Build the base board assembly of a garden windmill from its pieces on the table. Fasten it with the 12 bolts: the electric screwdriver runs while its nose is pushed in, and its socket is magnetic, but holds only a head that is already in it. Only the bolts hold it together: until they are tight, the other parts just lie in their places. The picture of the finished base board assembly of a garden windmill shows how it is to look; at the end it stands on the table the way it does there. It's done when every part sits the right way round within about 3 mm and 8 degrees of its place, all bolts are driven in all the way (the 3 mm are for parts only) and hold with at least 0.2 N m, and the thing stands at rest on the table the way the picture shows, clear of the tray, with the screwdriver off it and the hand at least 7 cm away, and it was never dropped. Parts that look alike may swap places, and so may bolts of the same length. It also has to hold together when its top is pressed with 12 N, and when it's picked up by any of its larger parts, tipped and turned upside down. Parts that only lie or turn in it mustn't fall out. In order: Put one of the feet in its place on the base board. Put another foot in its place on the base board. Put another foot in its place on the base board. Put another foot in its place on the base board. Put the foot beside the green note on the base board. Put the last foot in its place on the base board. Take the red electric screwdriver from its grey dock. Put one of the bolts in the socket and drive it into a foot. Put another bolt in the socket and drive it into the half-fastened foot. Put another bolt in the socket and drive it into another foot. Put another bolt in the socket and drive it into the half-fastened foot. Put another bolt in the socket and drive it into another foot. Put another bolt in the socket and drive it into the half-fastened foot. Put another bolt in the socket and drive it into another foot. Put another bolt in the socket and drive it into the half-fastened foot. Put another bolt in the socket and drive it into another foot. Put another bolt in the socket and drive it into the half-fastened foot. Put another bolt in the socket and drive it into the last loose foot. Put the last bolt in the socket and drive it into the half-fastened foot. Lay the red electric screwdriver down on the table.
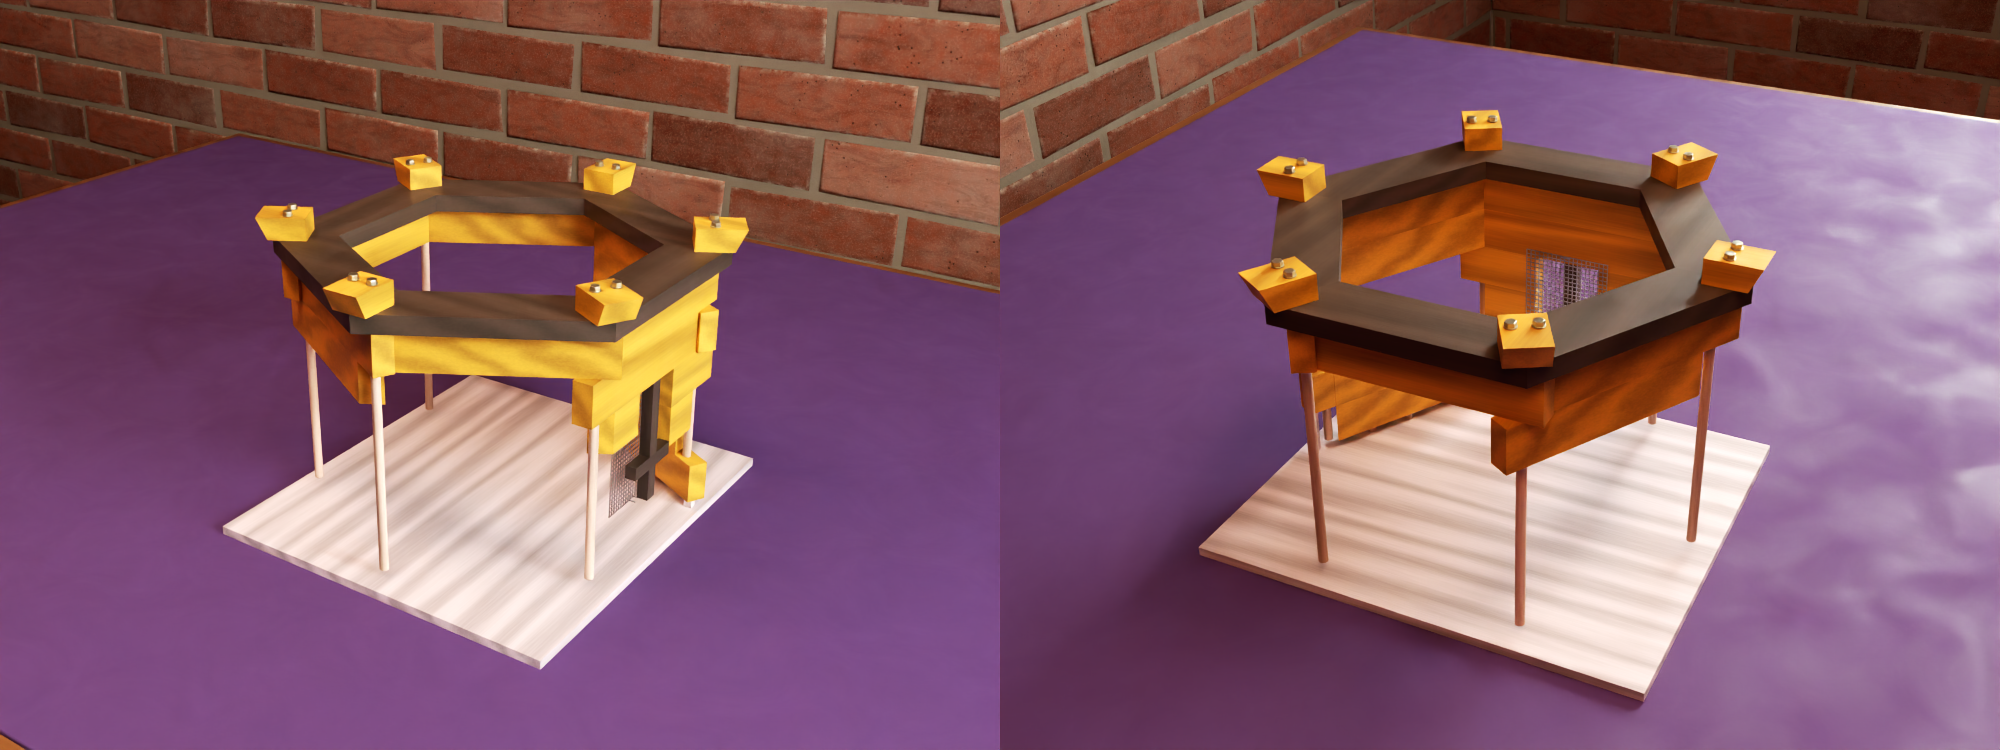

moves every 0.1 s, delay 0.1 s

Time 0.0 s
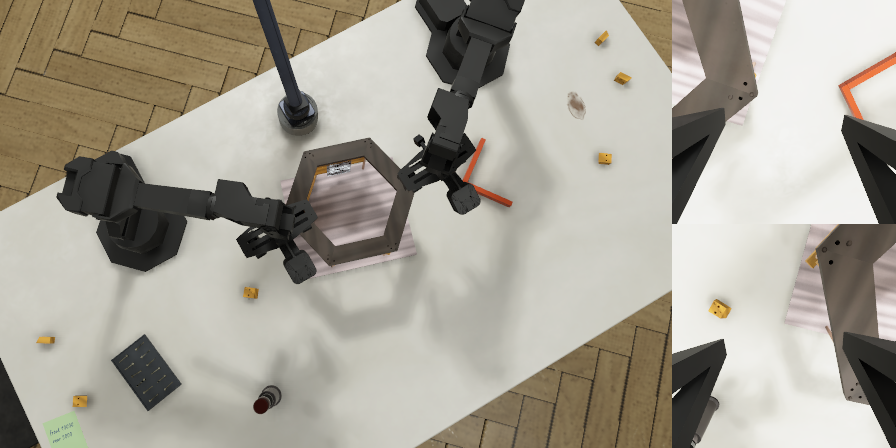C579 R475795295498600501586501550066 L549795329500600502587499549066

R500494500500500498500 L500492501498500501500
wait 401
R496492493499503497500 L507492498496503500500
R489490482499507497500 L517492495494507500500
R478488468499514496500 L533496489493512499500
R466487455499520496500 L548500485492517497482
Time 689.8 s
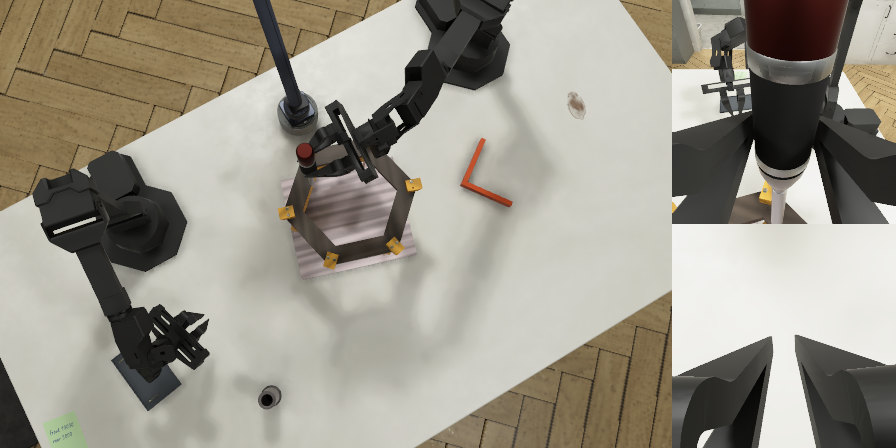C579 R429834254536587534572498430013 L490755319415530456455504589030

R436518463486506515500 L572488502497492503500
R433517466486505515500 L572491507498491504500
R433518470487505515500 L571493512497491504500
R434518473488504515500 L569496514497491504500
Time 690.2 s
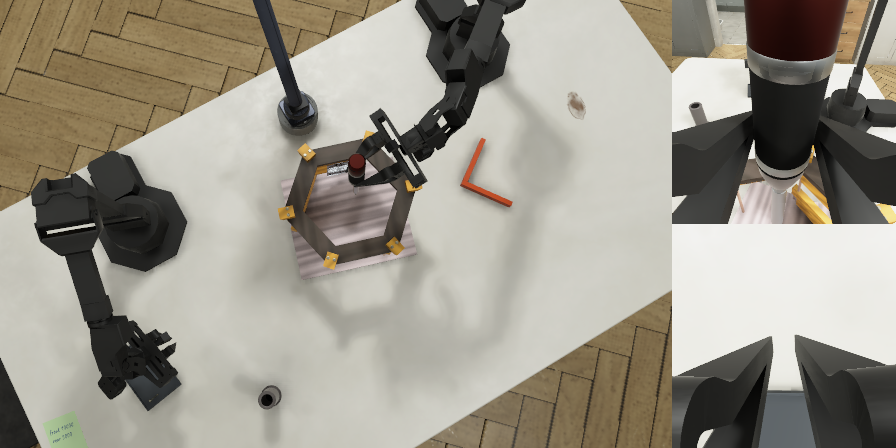C579 R409840241522596518567498425013 L513758316420530448447504585030

R439517478489503514500 L561500516497492504500
R446514482491502512500 L551502517497494503500
R457512487493501509500 L537502517497496503500
R468511491495501506500 L525500516
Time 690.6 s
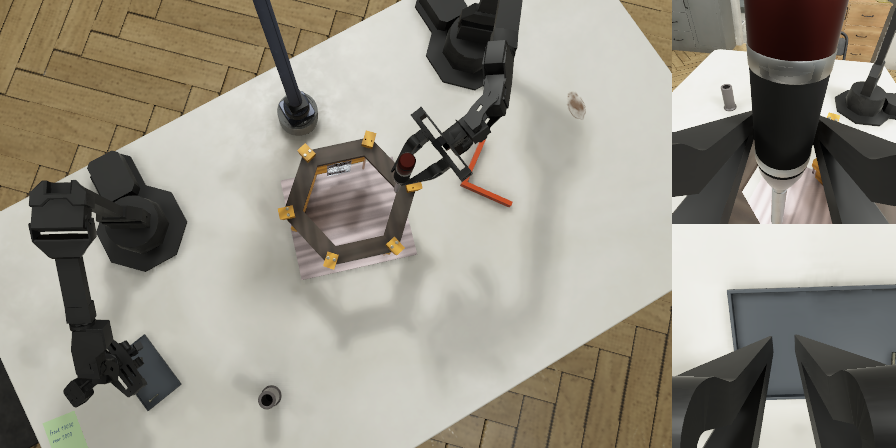C579 R389846234508600505564499423013 L533763318425529441439504579030

R480510495497500504500 L516497514497498503500
R488509497 L510494512
R494508499 L507491510
R496506499499500501500 L505489509
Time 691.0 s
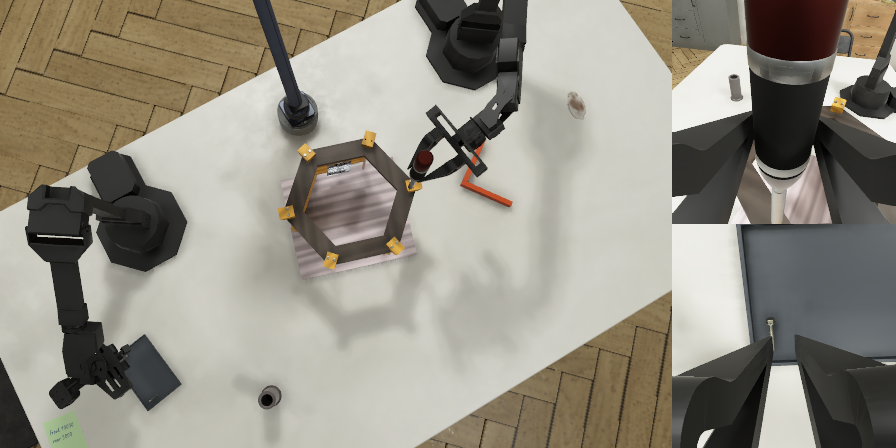C579 R381849232502600502563500422013 L540768321426529439437503578030

R497505500 L504488508
R497504501 L503487508
R498503501
hold
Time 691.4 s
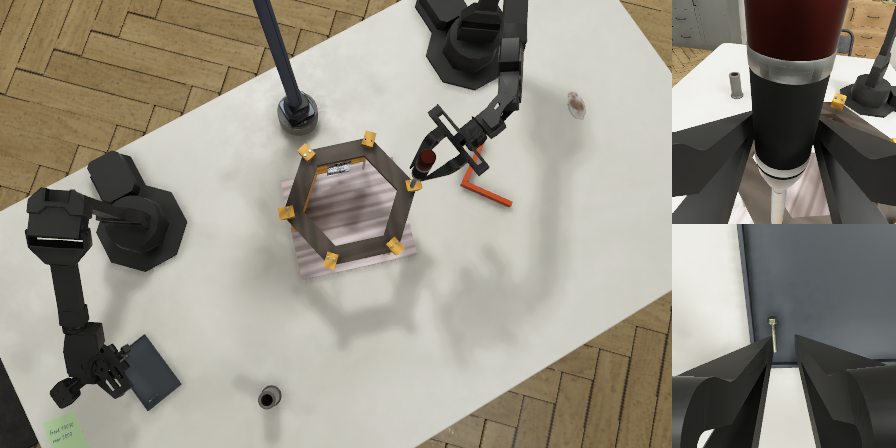C579 R381851232502600501563500423013 L541770321426529439437503578030

L501484506
hold
hold
hold
hold
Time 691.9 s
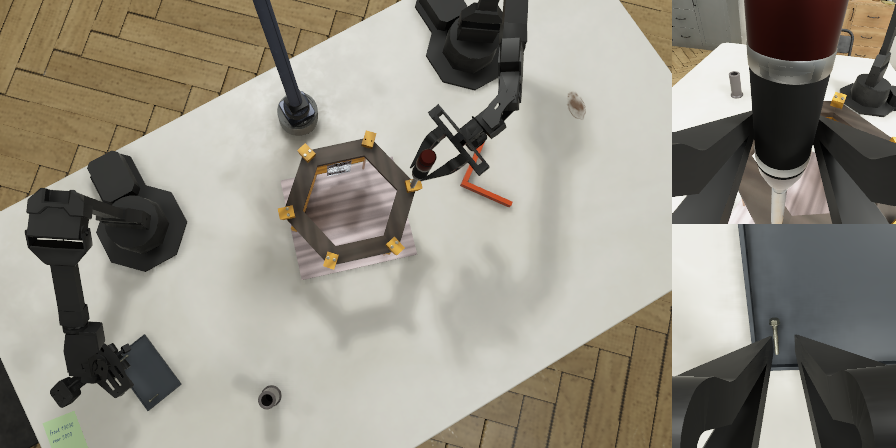C579 R380852232502600501563500422013 L541770322426529439437502578030

hold
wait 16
R498501499 L501484506
R496503499 L502484506
R495505499 L503485506
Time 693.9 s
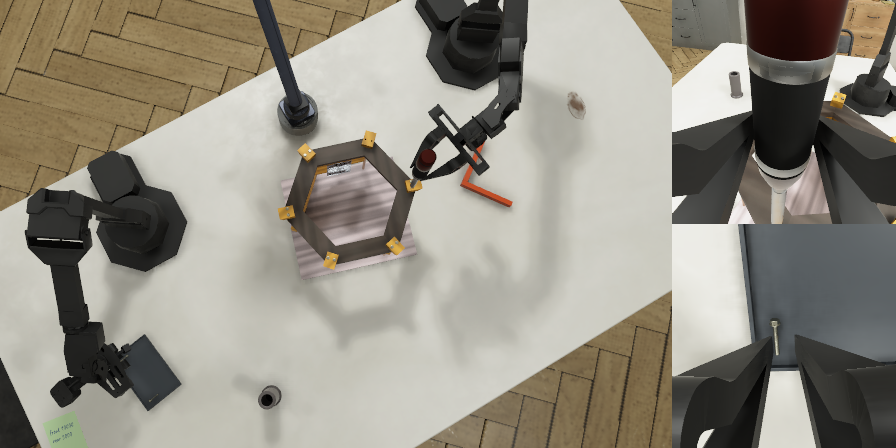C579 R380852232502600501563500422013 L541770322426529439437502578030

R495506498
R496507498 L503485507
R498507498
R499506499 L502484507
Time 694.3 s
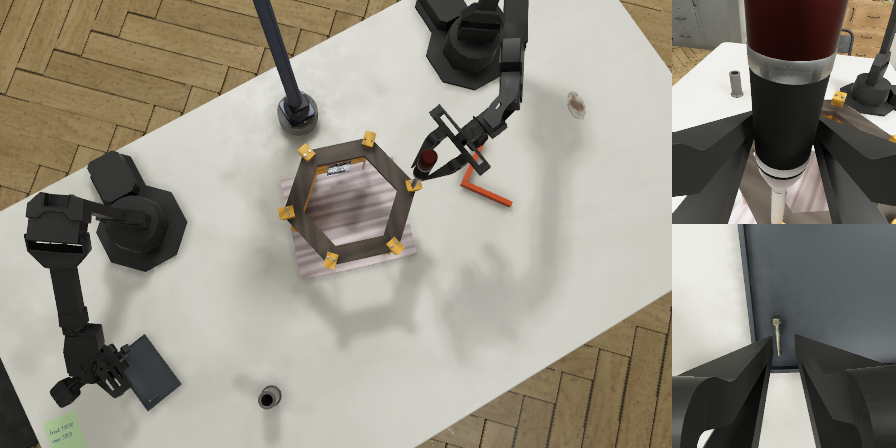C579 R379854232502600501563500422013 L542771322426529439437502578030

R499506500 L502484507
R500505500 L502485506
R500505499 L502486506
L501487506
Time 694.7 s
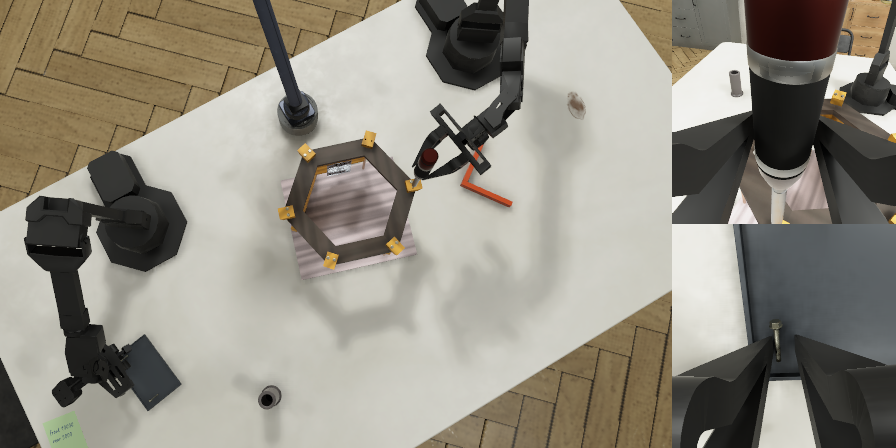C579 R379856232502600501563500422013 L542771322426529439437502578030

L501488506
L501488505
L501489505
hold
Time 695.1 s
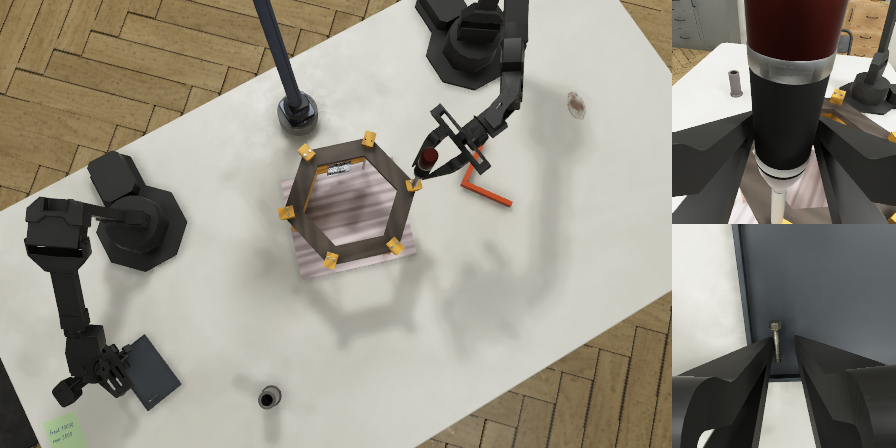C579 R379857232502600501563500422013 L542772323426528439437503578030

hold
hold
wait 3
R500501499500500500496 L500488502
L499485500498500500500
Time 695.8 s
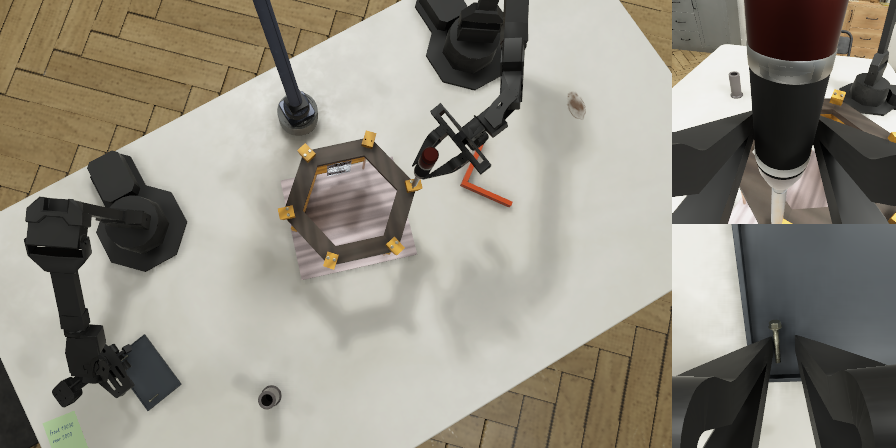C579 R379857232502600501563500422013 L543772323426528439437503578030

R500500500500500500497 L497481498
L496478497
R499500500500500500497 L494477496
L494479496497500501500
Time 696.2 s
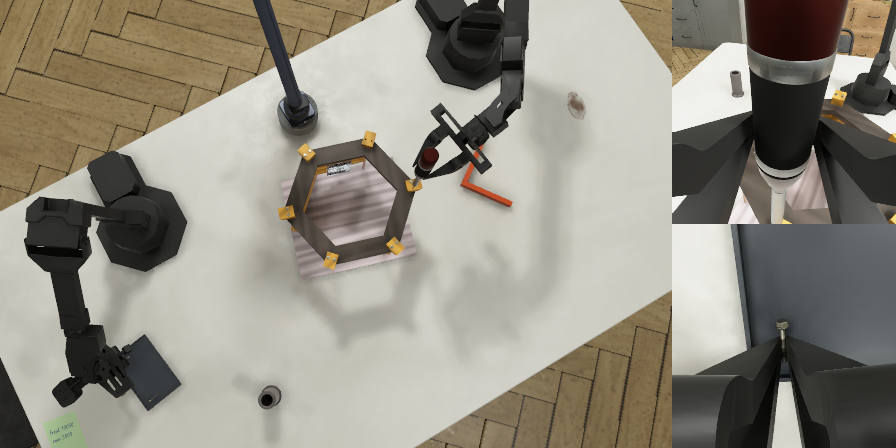C579 R379857232502600501563500422002 L542770322426529439437503578030

L494483496
R499500500500500500505 L495488498498500501500
R499495498499500500500 L498491501
R498486495497500500500 L501488504497499502500
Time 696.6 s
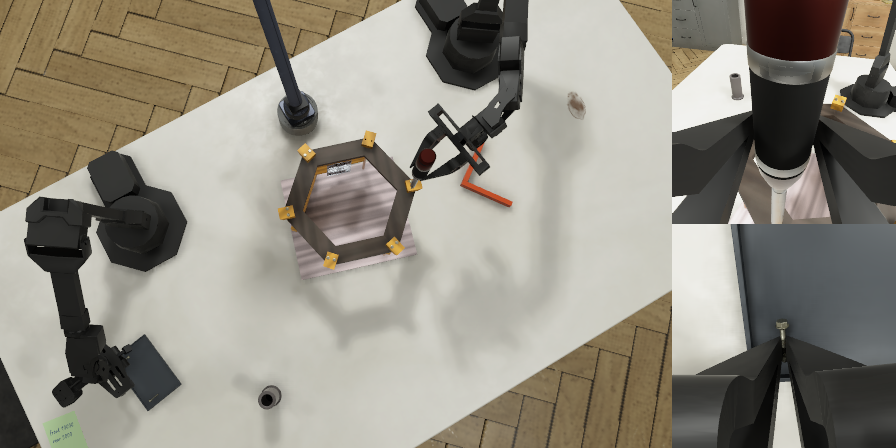C579 R379857232502600501563500422002 L541768321426529439437503578030

R498476493496499500500 L504487506496499502500
R498469492 L505488507
R499467492
R499473493 L503484507
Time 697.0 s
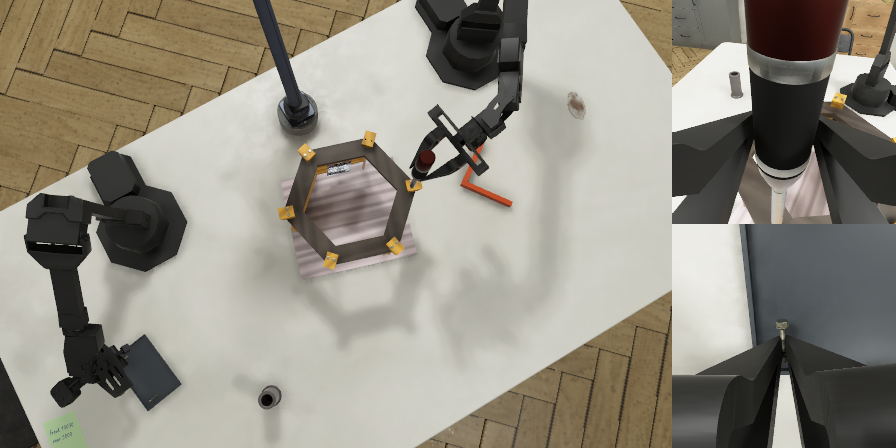C579 R379854232502600501564500423002 L541770321426529439437503578030

R499478494
hold
hold
hold
